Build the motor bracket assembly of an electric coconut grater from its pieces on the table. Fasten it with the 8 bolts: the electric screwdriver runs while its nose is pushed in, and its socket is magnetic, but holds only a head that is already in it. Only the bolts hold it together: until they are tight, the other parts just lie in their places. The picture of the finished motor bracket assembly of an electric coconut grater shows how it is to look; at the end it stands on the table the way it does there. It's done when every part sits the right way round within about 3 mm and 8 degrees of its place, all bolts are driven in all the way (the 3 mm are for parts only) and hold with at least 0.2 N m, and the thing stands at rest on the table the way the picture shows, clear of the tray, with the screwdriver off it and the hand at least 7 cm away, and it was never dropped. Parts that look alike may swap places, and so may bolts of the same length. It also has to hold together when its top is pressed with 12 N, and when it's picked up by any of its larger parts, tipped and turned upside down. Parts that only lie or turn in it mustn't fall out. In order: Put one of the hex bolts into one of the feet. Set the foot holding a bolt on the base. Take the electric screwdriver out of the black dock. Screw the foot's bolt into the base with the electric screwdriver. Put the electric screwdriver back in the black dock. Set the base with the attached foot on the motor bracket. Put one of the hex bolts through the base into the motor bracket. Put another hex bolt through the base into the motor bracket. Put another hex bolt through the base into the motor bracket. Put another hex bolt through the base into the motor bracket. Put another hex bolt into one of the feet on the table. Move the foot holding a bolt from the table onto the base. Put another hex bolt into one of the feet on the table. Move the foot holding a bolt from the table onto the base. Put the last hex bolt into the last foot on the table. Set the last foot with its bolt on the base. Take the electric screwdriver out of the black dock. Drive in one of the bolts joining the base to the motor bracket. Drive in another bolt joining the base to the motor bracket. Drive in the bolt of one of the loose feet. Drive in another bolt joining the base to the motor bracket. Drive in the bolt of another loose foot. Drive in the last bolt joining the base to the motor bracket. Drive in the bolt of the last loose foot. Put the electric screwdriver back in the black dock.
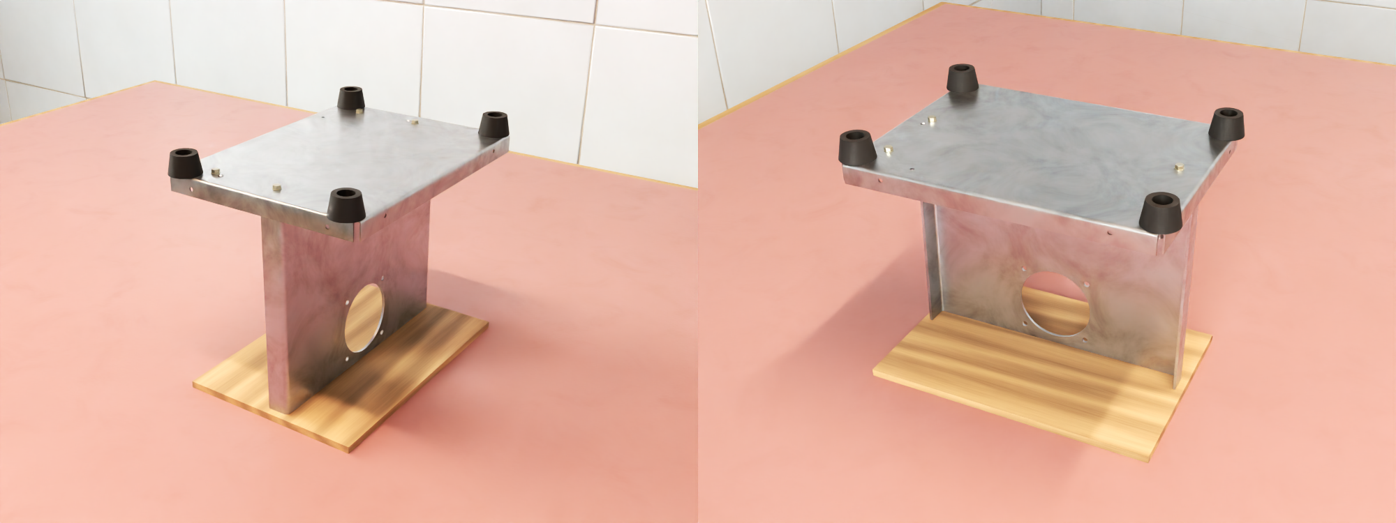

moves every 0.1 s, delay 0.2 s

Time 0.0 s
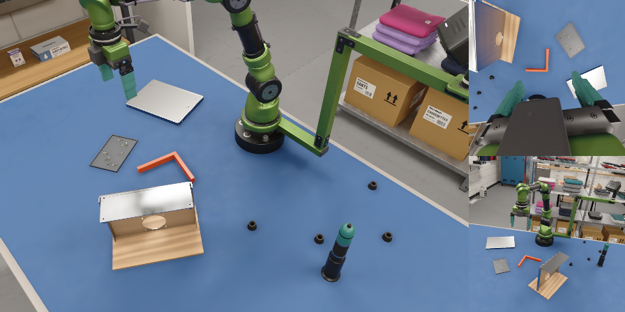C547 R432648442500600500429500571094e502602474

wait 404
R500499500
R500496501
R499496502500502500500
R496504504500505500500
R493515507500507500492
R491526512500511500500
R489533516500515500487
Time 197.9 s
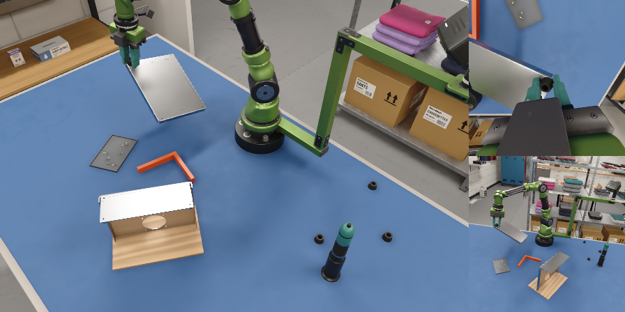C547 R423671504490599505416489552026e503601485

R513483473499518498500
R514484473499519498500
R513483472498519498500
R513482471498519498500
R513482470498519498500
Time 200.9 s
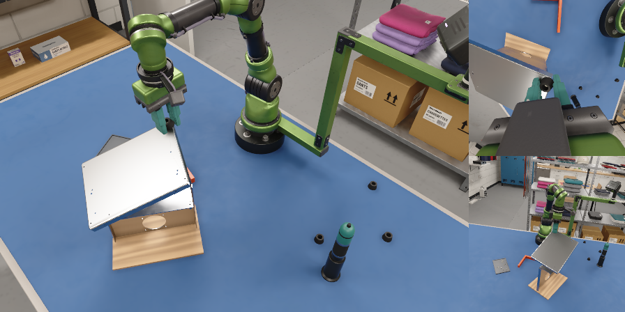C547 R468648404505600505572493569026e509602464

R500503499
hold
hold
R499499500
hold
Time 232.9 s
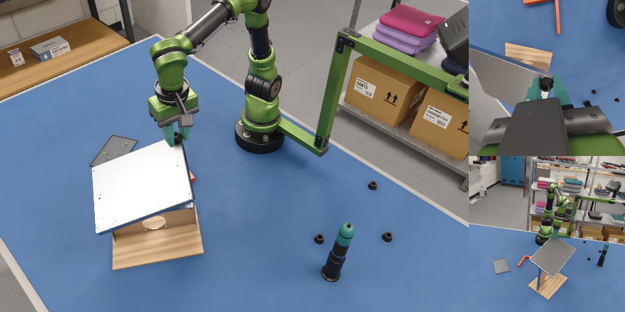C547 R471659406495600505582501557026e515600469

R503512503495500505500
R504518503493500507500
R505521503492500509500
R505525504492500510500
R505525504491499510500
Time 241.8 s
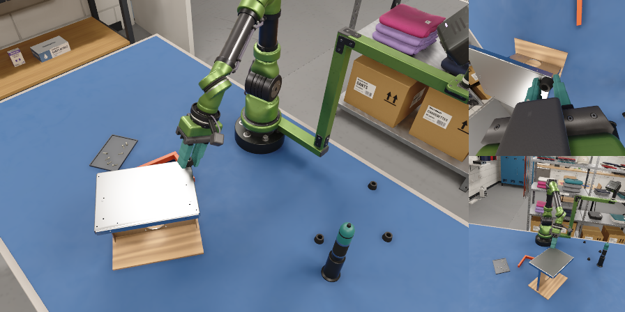C547 R475682409468593480577537552026e525598484

hold
hold
hold
hold
hold
hold
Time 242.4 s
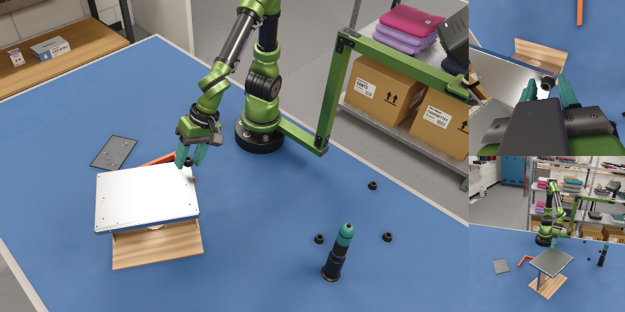C547 R475682409468593480577538552042e525598484

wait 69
R501498501
R502493501
R501488502500500500503
R498485505500502499500
R494488511501505498495
R488497518502509496500
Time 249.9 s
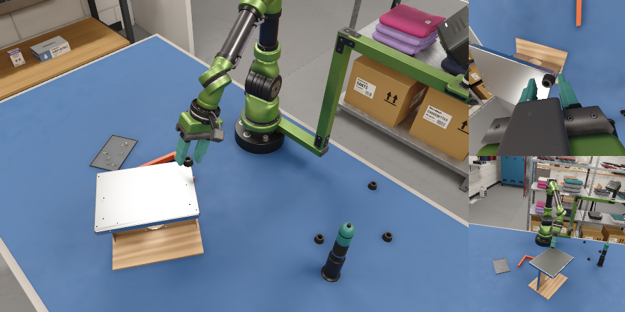C547 R475678410468593480578537551042e527598486

R481506524503513495488
R476512526503515494500
R474515527503516494486
R473516527502517494500
R472518526501518494495
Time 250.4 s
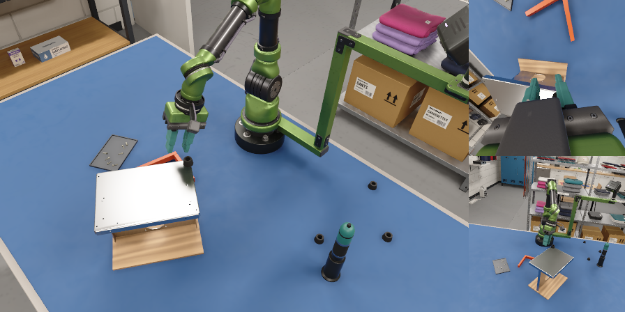C547 R463682423475597493592526530029e524598484

R471519524501518495500
R470520522501518496496
R470520520500518496500
R470521519500518496496
R470521518500518497500
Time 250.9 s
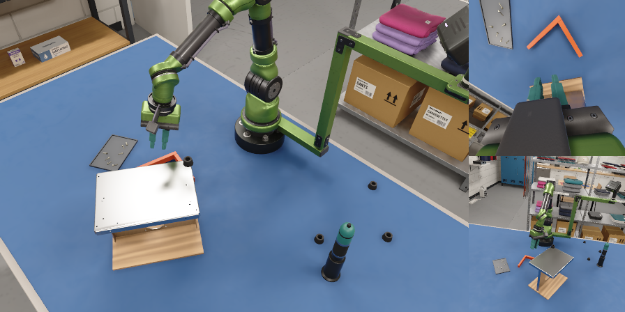C547 R449691434482598500598518501020e514599476

R470521517499518497496
R470520517499518497500
R470520518499518497500
R471519517499518498500
R472519516499518498500
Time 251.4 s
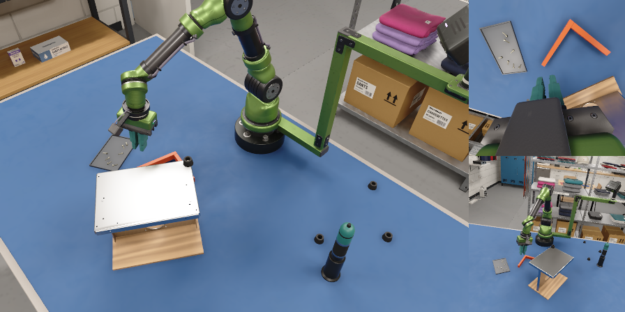C547 R431704445491599504593510465012e499604467

R472520517498518497500
R472520517498518497500
R472519516498518498500
R473519515498518498500
R473519515497517498500
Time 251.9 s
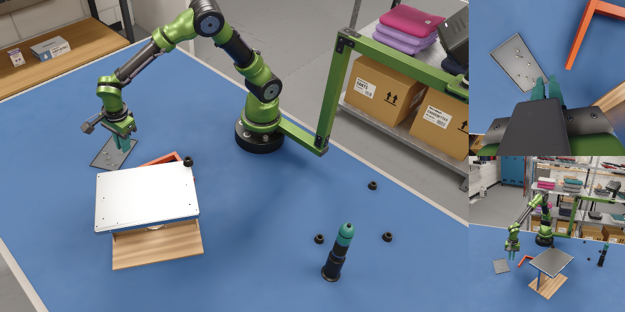C547 R417713452497600504579505439012e484613463

R476518513497515498500
R482518510498512499500
R489518506499508500500
R495516502
R498512500
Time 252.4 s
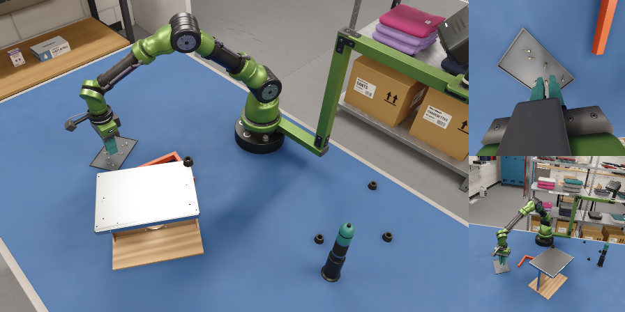C547 R407723458500600500561500421012e472623463

hold
hold
R500500500
hold
hold
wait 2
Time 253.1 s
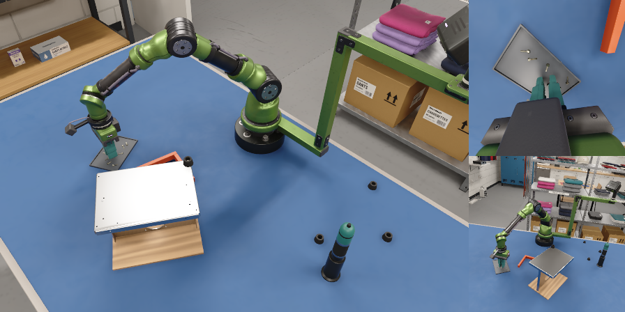C547 R406726458500600500561500421012e470625463

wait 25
R500501500500499500500
R500504500500498500500
R500506500500497500500
R500506499500497500488
R500504499500497500500
hold
hold
